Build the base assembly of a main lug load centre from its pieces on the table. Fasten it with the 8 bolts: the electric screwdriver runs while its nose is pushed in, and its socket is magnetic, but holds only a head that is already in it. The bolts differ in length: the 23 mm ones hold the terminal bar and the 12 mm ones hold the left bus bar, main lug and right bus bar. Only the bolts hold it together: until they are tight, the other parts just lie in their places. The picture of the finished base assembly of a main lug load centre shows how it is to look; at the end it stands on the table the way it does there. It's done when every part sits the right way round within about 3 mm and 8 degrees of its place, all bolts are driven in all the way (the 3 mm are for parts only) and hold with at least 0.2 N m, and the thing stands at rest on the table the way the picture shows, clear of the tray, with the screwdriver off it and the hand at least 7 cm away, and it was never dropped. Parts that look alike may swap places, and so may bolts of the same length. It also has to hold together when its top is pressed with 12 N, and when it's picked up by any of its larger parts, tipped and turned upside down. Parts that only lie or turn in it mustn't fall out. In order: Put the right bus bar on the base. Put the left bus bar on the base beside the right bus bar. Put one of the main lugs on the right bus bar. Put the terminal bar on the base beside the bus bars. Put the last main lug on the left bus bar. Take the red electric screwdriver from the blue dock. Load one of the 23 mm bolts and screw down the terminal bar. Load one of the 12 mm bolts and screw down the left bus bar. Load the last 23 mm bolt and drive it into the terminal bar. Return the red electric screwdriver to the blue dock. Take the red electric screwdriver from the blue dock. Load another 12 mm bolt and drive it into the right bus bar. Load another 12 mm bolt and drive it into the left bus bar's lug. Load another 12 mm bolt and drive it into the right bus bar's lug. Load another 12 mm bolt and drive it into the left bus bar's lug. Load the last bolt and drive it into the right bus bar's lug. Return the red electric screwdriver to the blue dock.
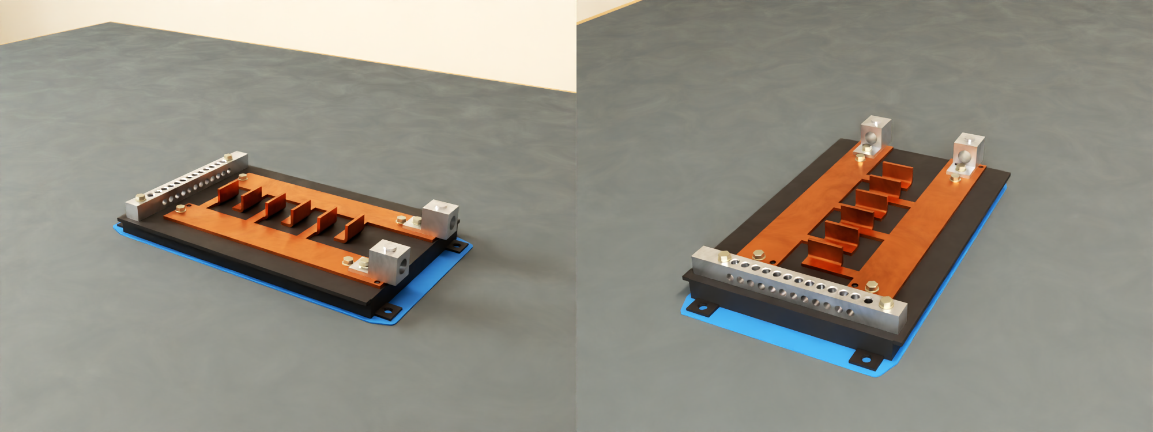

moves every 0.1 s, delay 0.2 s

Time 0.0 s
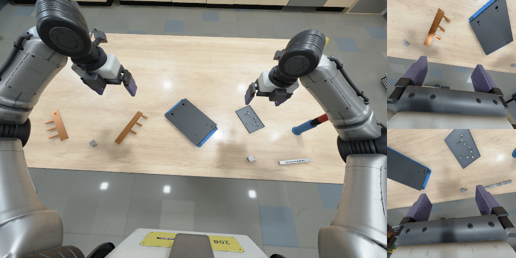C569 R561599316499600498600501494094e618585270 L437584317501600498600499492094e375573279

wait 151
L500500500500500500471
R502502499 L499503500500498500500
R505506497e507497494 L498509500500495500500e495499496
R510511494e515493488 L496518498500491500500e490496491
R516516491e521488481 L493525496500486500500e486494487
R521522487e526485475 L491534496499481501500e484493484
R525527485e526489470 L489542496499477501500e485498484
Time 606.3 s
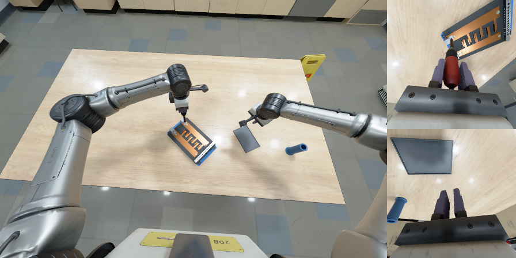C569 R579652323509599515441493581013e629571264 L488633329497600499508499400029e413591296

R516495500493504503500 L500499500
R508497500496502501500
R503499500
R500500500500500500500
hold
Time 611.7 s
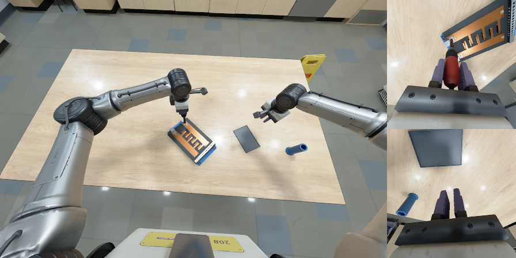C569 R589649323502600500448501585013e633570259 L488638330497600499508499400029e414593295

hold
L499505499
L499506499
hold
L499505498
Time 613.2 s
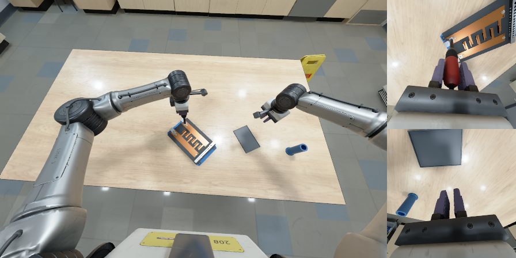C569 R589649323502600500448501585013e633570259 L488639329497600499508500400029e414594295

hold
hold
L500506499
hold
L499506499
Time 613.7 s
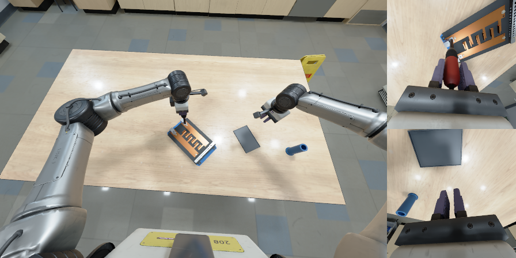C569 R589649323502600500448501585013e633570259 L487640329497600499508499400029e413594295

L499506499
hold
L500506499
hold
L499507499
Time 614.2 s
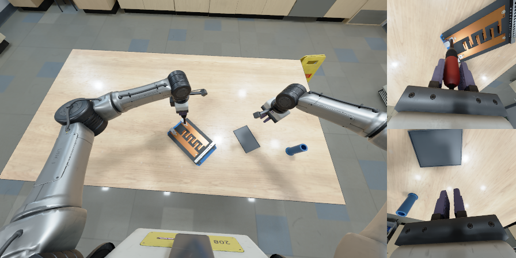C569 R589649323502600500448501585013e633570259 L488640329497600499508499400029e414594295

hold
hold
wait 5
Le509545485
hold
L499507498
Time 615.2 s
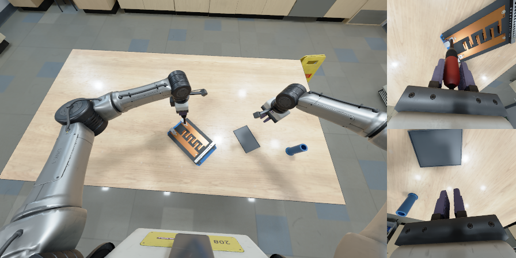C569 R589649323502600500448501585013e633570259 L488640329497600499508499400029e414594295

hold
hold
hold
hold
hold
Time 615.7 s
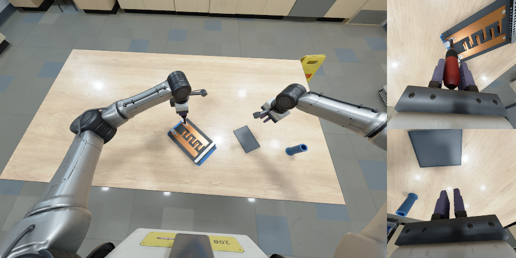C569 R589649323502600500448501585013e633570259 L487640329497600499508499400029e416605291

hold
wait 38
L500504499
L500502500
L500498500
L500494500
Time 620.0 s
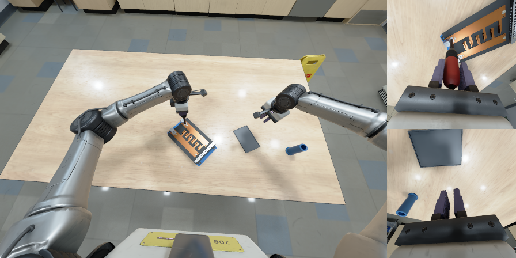C569 R589649323502600500448501585013e633570259 L488640329497600499508499400029e416605292

L500489500
L500481501
L501478502e499483507
L501480501e497479508
L500485500
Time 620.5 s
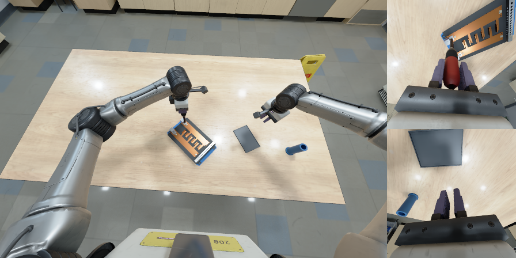C569 R589649323502600500448501585013e633570259 L488634330497600499508499400029e416603293

L500490499
hold
hold
hold
hold
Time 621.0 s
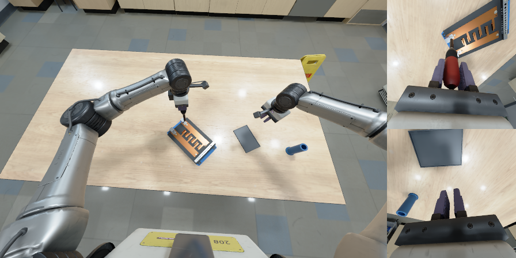C569 R589649323502600500448501585013e633570259 L488629330497600499508499400029e415596295

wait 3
B500500499
B500500493
B500500484
B500500475
L501499500 B500500466
B500500457
B500500449
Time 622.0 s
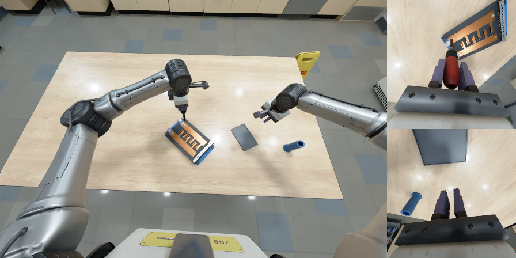C569 R588648322502600500449501586013e632569258 L487628330497600499506499400029e414596296

B500500441
B500500435
B500500429
B500500425
B500500421
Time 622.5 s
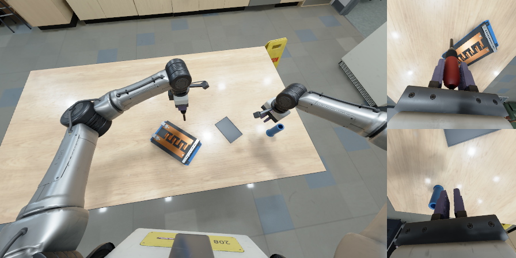C569 R592646324502600500448501586013e637567257 L491626332497600499507499400029e421594299

B500500418
B500500417
B500500417
B500500418
B500500419
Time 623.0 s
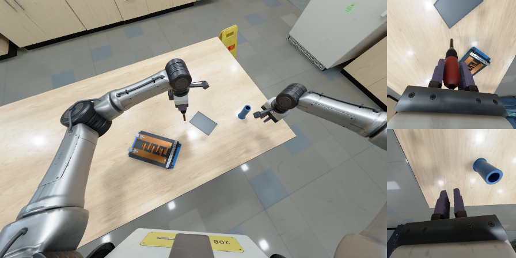C568 R591643325502600500448501586013e637564257 L489623332497600499507499400029e420591300

B500500422
B500500426
B500500432
B500500438
B500500444
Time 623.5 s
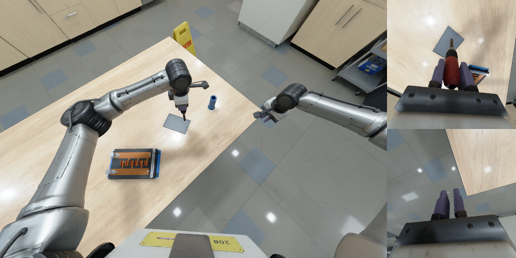C569 R591647319502600500450501586013e634568255 L490627328497600499506499400029e417595295

B500500451
B500500460
B500500468
B500500478
B500500487
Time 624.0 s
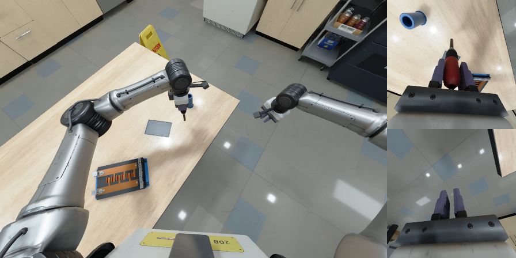C569 R586649325502600500448501585013e631570260 L485629332497600499508499400029e414597298

hold
hold
hold
hold
hold
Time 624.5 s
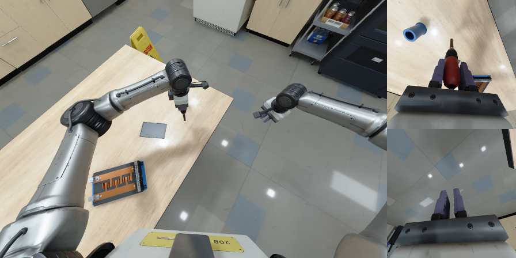C569 R588648322502600500449501586013e632569258 L487628330497600499507499400029e414596296

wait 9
L500498504500501500500
L499495510500502500500
L498490519500505500500
L498485527500508500500
L497480536500510500500
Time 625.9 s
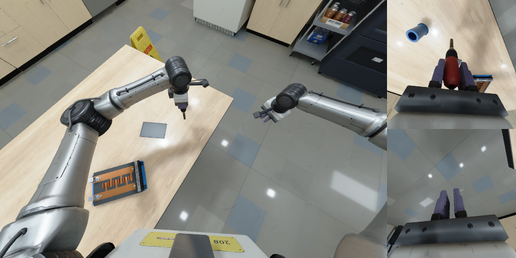C569 R588648322502600500449501586013e632569258 L487627332497600499505499400029e415595296

L497477543501512500500
L497477545501512500500
L497479544501512500500
L496485537501510500500
L496491527501507500500
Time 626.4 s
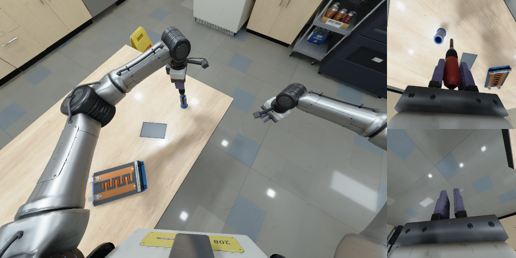C569 R588648322503600500449501586013e632569258 L486617353497600500485499401029e423586300

L498498516500504500500
L500502507500502500500
L500502502
hold
hold
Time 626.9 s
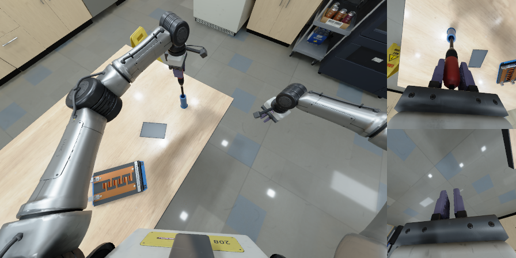C569 R588648322503600500449501586013e632569258 L485614363497600500475499403029e430580302

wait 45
L500501501
L500503501
L500507500
L500510499
L500516499
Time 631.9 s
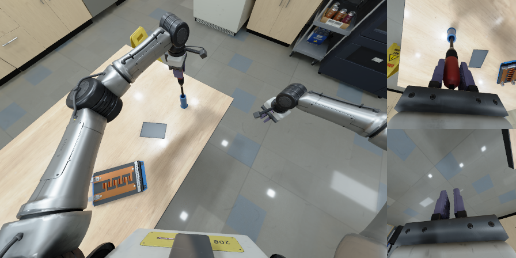C569 R588648322502600500449501586013e632569258 L485615363497600500475500403029e430580302

L501521500
L501525501
L501527501
L500526501
L500524500
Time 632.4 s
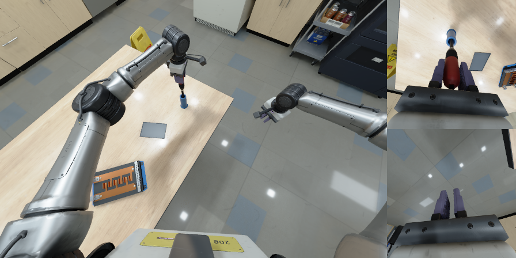C569 R588648322502600500449501586013e632569258 L485625363497600500475500403029e431585302

L500520500
L500516500e501504499
L500512500
L499508501
L500507500
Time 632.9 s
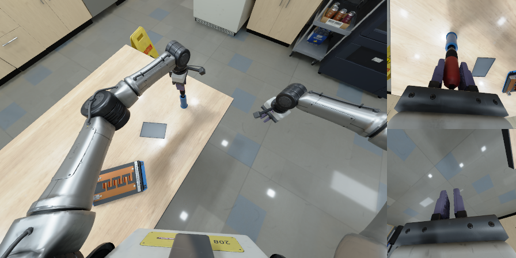C569 R588648322502600500449501586013e632569258 L485636363497600500475500403029e432591300

L500505500
L500504500
hold
hold
L500500500
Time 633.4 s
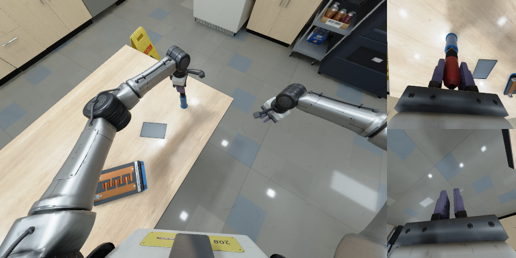C569 R588649322502600500449501586013e632569258 L485641363497600500475500403029e432593300

hold
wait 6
L500500501
L499501501
L500502500
L500502500
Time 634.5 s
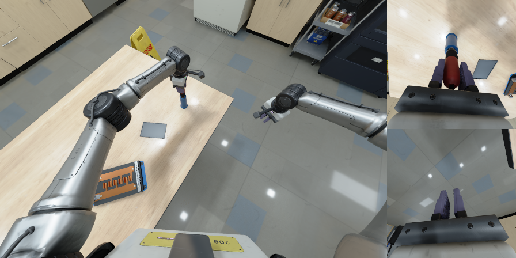C569 R588649322502600500449501586013e632569258 L485642363497600500475500403029e432593300

L500502500500500500522
hold
hold
hold
hold
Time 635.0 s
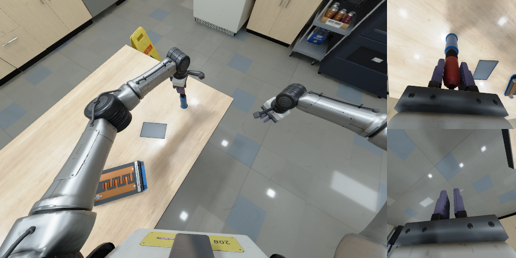C569 R588649322502600500449501586013e632569258 L485643363497600501475500403030e433594300

hold
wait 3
L500499500
L500497500
L500491500
L500485501
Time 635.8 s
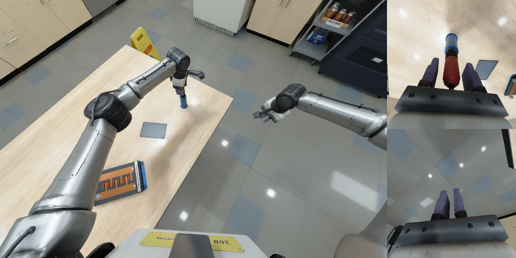C569 R588649322502600500449501586013e632569258 L485643363497600500475500403051e432594300

L500476501
L500471501
L500470500
L501474499
L501480499
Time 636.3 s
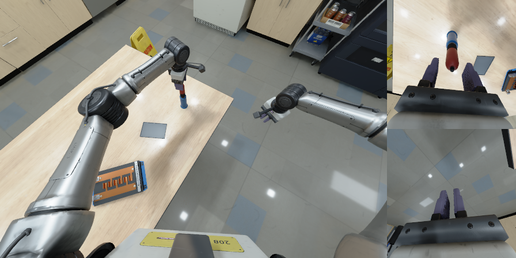C569 R588649322502600500449501586013e632569258 L485632364497600501475500403051e431589301

L500488500
hold
hold
L500500500
hold
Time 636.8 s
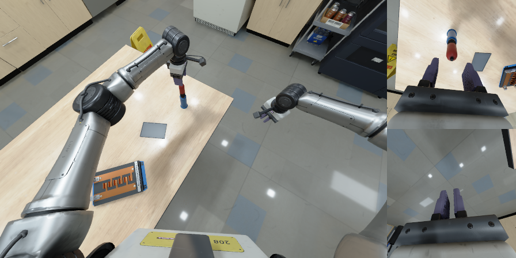C569 R588649322502600500449501586013e632569258 L485624364497600500475500403051e431585302

hold
hold
hold
hold
hold
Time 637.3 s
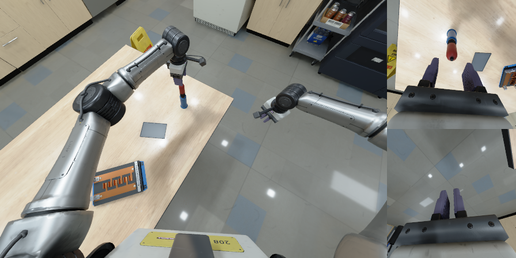C569 R588649322502600500449501586013e632569258 L485624364497600500475500403051e431585302

hold
hold
hold
hold
hold
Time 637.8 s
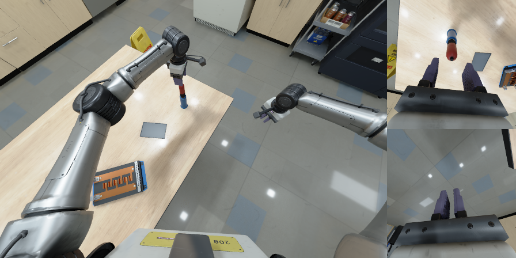C569 R588649322502600500449501586013e632569258 L485624364497600500475500403051e431585302

done
